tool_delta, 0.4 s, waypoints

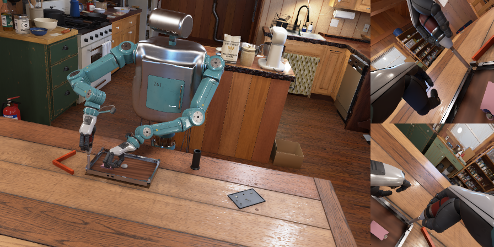R -338 757 1218, -2 100 2, -18 2 -98, 25, tips 15 25 124, 24 65 125, 7 64 125. L -230 836 1175, -27 91 -32, 59 42 69, 2, tips 18 -34 106, 18 -60 108, 6 -43 74. Base. Camera 911, 5 44 90, 99 -12 0

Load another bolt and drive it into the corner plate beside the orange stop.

R500500503500500500485t503534487i498484495m499486494 L500500500500500500499t500500500i500500500m500500500 B500500500
